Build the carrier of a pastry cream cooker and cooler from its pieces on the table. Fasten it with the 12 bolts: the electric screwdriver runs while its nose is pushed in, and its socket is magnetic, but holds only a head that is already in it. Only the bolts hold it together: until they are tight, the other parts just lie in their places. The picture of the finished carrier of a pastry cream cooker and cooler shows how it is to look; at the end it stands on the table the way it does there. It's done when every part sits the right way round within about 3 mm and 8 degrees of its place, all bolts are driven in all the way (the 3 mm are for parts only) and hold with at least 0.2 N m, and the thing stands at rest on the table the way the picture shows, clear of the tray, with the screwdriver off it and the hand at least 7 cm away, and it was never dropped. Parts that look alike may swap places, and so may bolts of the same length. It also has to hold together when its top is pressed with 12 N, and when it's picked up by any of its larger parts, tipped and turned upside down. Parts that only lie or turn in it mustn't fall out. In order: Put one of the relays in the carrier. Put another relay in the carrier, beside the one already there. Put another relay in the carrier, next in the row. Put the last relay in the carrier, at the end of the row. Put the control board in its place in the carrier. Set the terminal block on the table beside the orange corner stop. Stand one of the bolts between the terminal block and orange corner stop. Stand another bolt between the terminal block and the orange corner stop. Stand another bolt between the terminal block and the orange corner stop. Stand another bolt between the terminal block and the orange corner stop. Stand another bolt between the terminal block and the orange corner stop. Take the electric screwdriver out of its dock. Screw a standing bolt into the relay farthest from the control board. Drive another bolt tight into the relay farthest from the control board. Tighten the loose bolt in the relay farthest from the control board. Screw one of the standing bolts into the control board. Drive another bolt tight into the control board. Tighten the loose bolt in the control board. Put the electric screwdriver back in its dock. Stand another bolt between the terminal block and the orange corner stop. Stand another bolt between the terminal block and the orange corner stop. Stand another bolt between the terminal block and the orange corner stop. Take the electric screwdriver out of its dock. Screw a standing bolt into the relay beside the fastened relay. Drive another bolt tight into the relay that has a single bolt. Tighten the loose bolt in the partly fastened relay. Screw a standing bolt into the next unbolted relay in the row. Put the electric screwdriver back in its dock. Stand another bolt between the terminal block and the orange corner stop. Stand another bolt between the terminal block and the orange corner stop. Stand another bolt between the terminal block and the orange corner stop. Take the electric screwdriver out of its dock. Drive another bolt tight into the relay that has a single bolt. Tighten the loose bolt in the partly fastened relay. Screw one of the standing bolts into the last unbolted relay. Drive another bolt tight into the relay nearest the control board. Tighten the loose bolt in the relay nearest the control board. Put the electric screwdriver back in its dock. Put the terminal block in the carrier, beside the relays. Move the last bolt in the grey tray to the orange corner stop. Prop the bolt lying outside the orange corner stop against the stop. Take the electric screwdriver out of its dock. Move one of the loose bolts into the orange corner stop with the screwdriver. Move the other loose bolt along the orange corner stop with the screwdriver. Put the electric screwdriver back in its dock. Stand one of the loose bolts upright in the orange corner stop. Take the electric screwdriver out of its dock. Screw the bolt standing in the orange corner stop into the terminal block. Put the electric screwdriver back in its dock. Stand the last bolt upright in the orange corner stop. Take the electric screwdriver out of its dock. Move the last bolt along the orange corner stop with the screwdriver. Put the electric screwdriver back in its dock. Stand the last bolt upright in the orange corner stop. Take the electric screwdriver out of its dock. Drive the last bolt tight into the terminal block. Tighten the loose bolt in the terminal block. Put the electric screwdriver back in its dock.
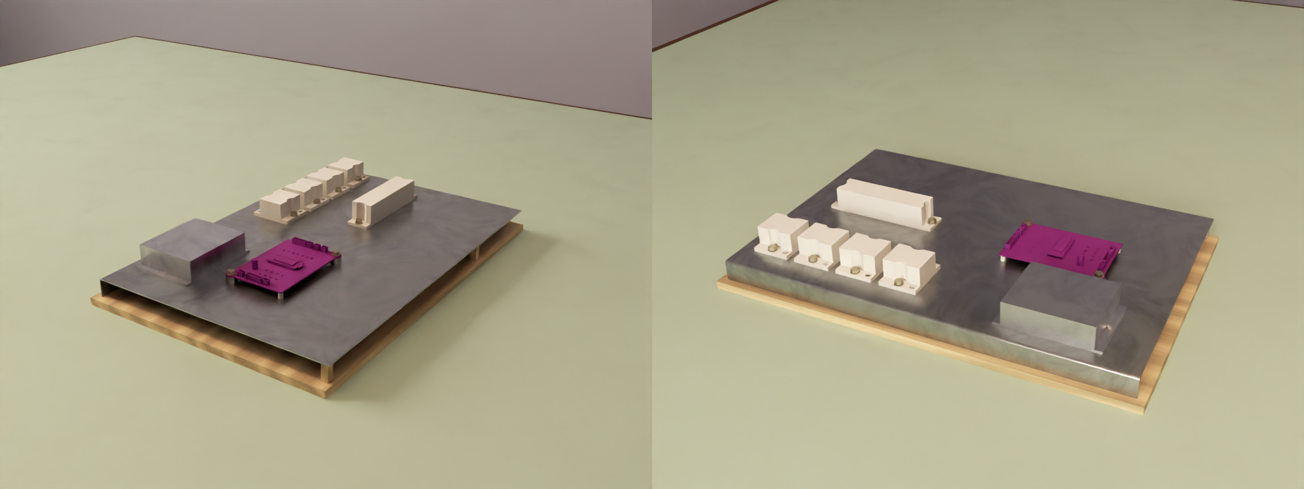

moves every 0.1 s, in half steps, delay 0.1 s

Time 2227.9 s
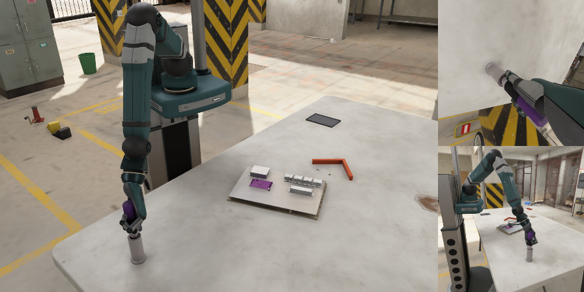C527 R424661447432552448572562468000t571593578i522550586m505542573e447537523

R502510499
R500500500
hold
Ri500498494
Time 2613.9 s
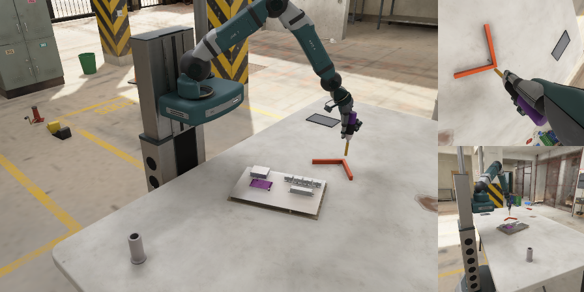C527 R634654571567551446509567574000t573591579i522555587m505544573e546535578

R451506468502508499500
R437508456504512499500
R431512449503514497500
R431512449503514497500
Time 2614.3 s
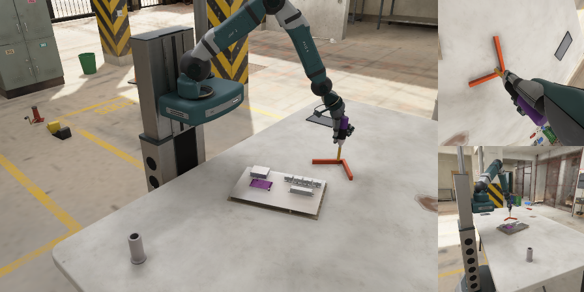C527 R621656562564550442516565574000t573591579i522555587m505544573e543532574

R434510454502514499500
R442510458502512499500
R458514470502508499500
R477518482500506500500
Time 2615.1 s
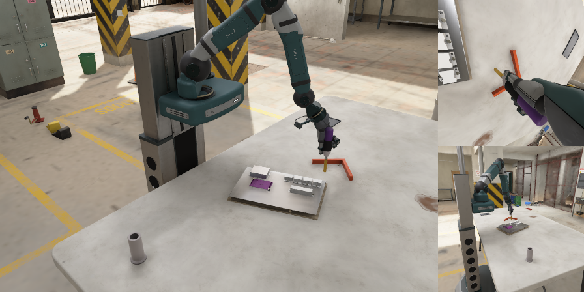C527 R608661552559550436524564573000t573591579i522555587m505544573e542531569

hold
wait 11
R499500503
R499504503
R499508504
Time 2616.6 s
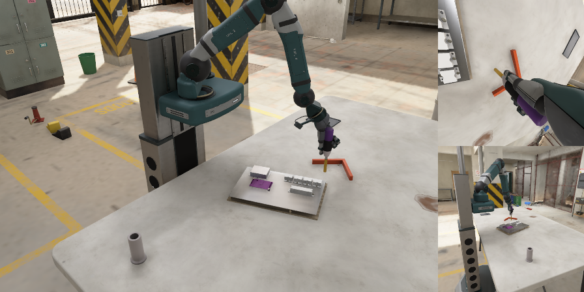C527 R608661552559550436524564573000t573591579i522555587m505544573e542532569

R499508504
R499506503
R499506503
R499504503
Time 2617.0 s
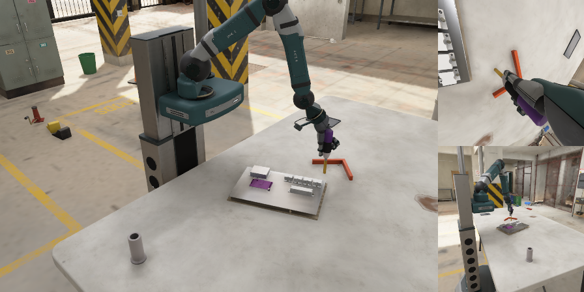C527 R608663552559550436524564573000t573591579i522555587m505544573e544533569

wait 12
R499500503
hold
R499500503
hold
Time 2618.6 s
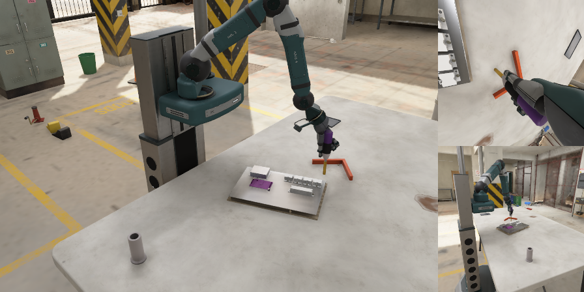C527 R607664552559550436524564573000t573591579i522555587m505544573e544534569

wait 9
R501500502
R501502502
hold
hold
hold
R498500501500500500500
hold
hold
hold
hold
hold
hold
hold
hold
R500492500
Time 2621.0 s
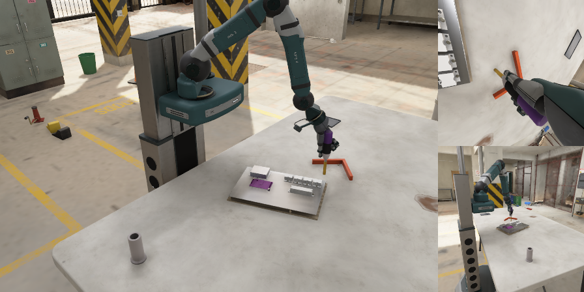C527 R607664553559550436524564573000t573591579i522554586m505544573e544534569

R501480502
R509472510502498499500
R523472520502496499500
R543476534501492502500
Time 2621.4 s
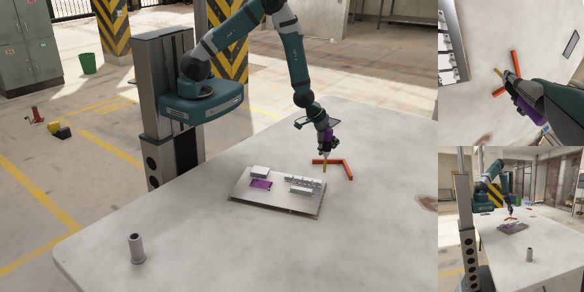C527 R608661553559550437524564573000t573591579i522554586m505544573e542531570

R561478549501488502500
R564478554502488499500
R560482554502490499500
R545494542503492501500
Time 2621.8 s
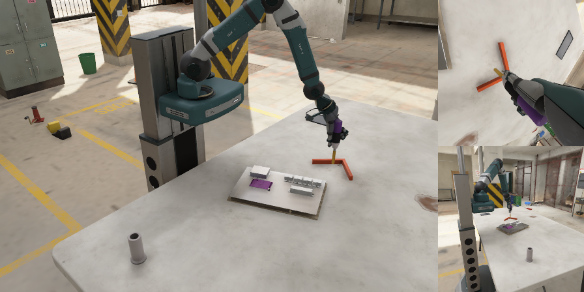C527 R622656563564550442518564575000t573591579i522554586m505544573e543532575

R526508527
R511510515
R503504508500498500500
hold
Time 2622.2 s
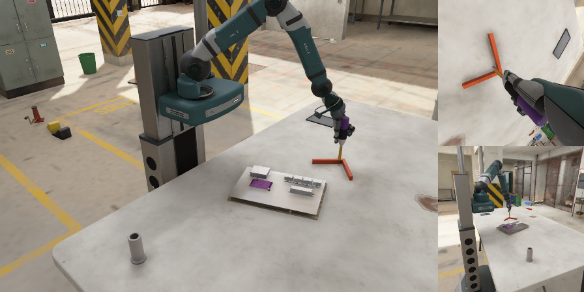C527 R627657568565551443516564575000t573591579i522554586m505544573e545535577

hold
hold
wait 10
R499500503
R499504504
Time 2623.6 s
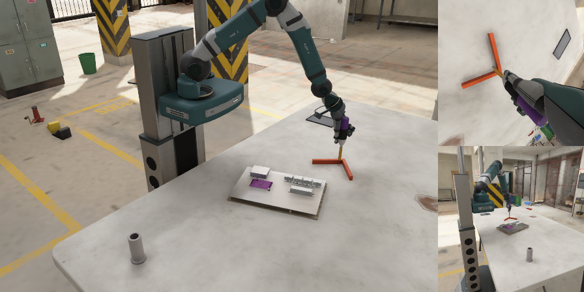C527 R627657568566550444516564575000t573591579i522554586m505544573e545535577

R499508504
R499510504
R499508503
R499506503
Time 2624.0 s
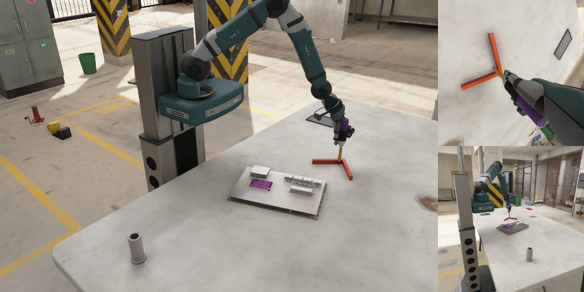C527 R627660568566550444516564575000t573591579i522554586m505544573e546536577

R499504503
hold
hold
hold
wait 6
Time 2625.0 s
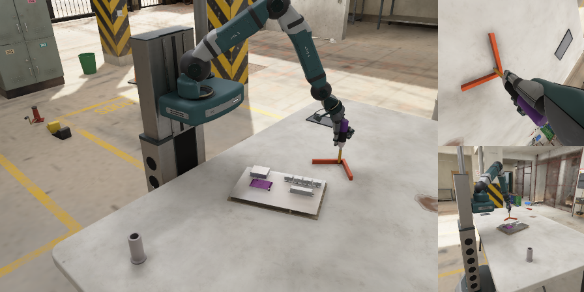C527 R627660568566550444516564575000t573591579i522554586m505544573e547537577

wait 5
R501500502
R501504502
R499506503
R499508503
R499506503
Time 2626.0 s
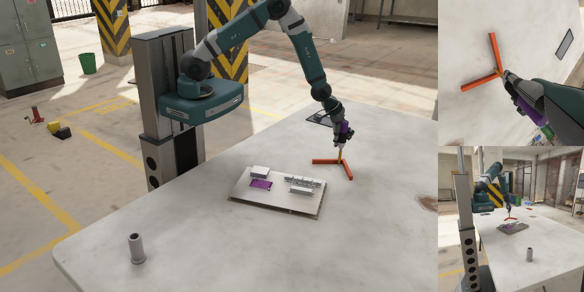C527 R627662568566550444516564575000t573591579i522554586m505544573e547538577

R501506502
R501504502
R499502503
R499502503
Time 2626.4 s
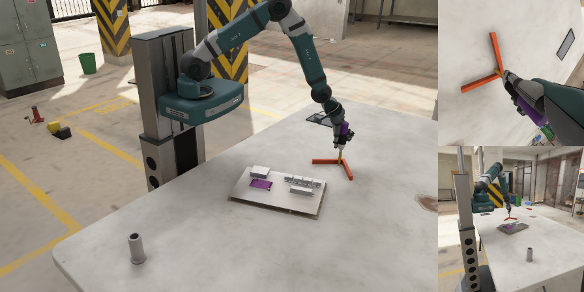C527 R627663568566550444516564575000t573591579i522554586m505544573e548539577

hold
hold
hold
hold
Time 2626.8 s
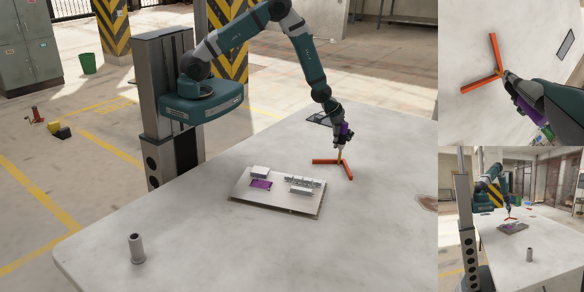C527 R627663569565551444515564575000t573591579i522554586m505544573e548539577

hold
Ri500497495
hold
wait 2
Ri500497495m500501494
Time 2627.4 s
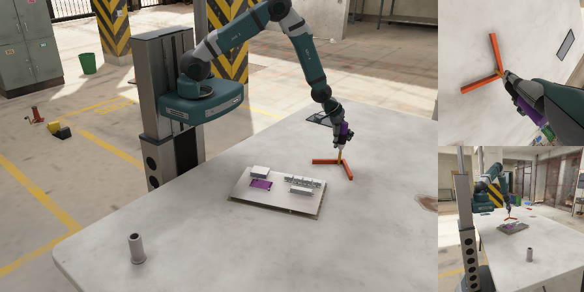C527 R627663569565551444515564575000t572592579i522554586m505544573e548539577

hold
hold
R499500498
R497500497
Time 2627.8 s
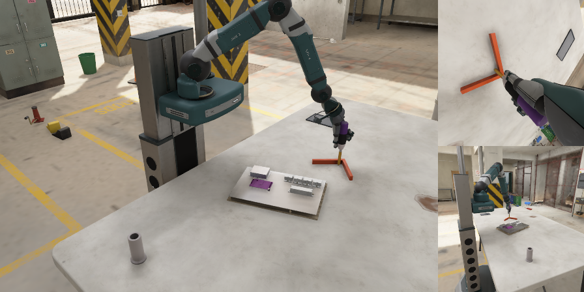C527 R627663569565551444515564575000t572592579i522554586m505544573e548539577

R494500496
R494500494
R496500493
R496498495502502499500
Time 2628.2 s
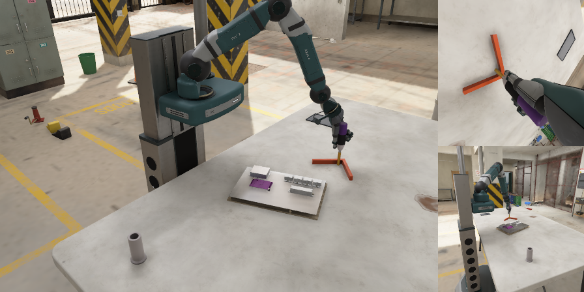C527 R626663568565550443516564575000t572592579i522554586m505544573e548538577

R492498494
R487500492500502500500
R486498490
R487498487
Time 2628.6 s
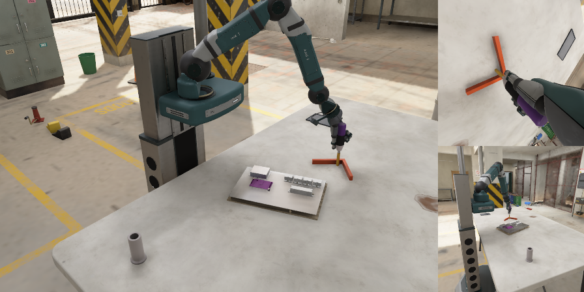C527 R624663566564550443517564575000t572592579i522554586m505544573e547537576

R487498487500502500500
R486498490
R486498490501502502500
R486500490501502502500
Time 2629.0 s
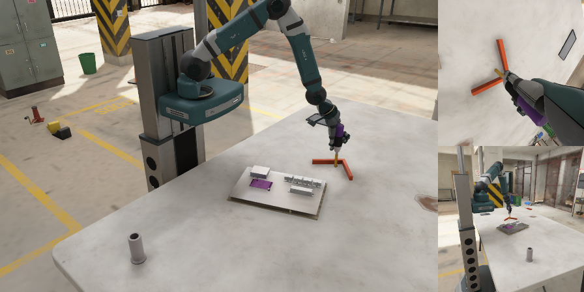C527 R621663563564550441518564575000t572592579i522554586m505544573e547536575

R486500490
R486498490500502500500
R485498488500504500500
R485500488
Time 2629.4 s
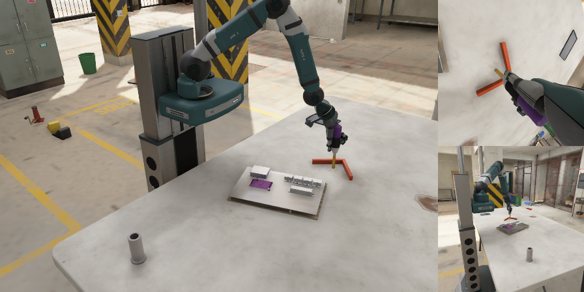C527 R618663561563550441519564574000t572592579i522554586m505544573e546536574

R486500490501502502500
R486500490501502502500
R485500488500502500500
R485500486500502500500
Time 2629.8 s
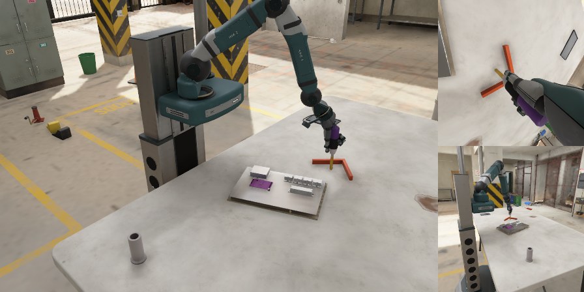C527 R615663559562550439521564574000t572592579i522554586m505544573e545535572

R485500486501502502500
R484500489501502502500
R484500489500502500500
R485498488500502500500
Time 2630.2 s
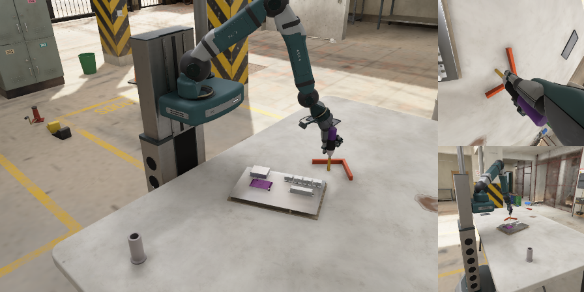C527 R612663557560551438522564574000t572592579i522554586m505544573e545534571

R487500485501502502500
R485500486501502502500
R485498488500502500500
R488498489500502500500
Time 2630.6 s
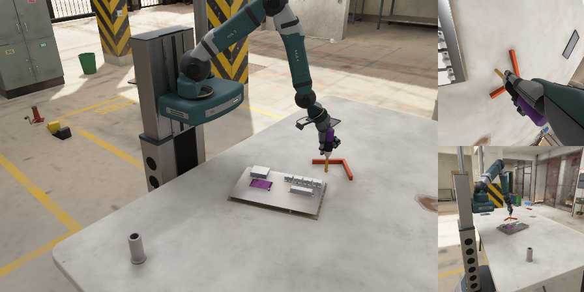C527 R608663554559550437524564573000t572592579i522554586m505544573e544533570

R493498492
hold
hold
hold
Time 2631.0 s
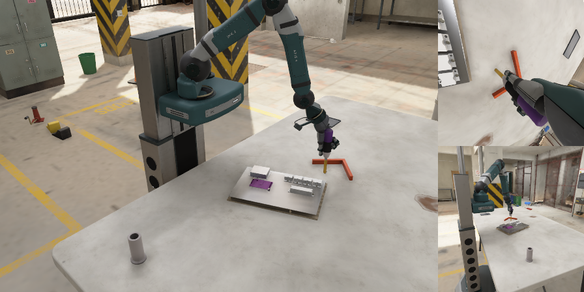C527 R608663553558550436524564573000t572592579i522553586m505544573e543533569

hold
hold
hold
hold
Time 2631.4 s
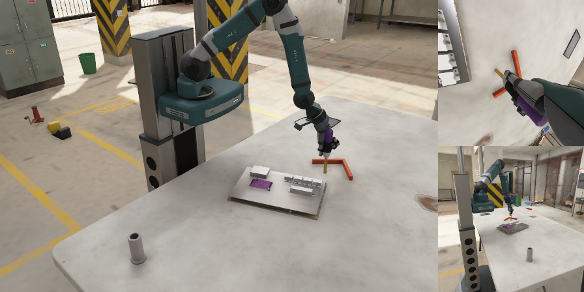C527 R608663552559550436524564573000t572592579i522553586m505544573e543533569

hold
hold
R499494503
R499490503
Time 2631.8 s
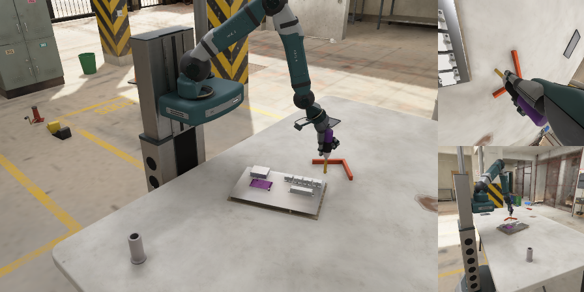C527 R608663552559550436524564573000t572592579i522553586m505544573e543533569

R499484503
R498480501
R498478501
R499476503
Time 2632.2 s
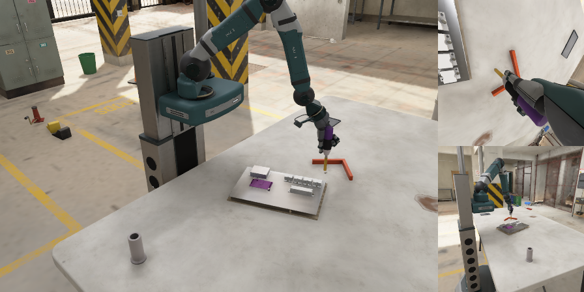C527 R607660552559550436524564573000t572592579i522553586m505544573e541530569

R499478503
R500484500
hold
hold
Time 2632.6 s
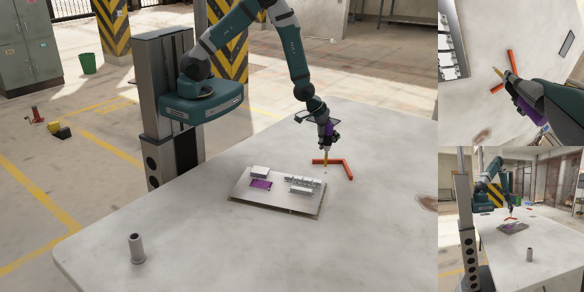C527 R607656552559550436524564573000t572592579i522553586m505544573e539527569

hold
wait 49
R492496484503504501500
R484492459503510501500
R474488435502516499500
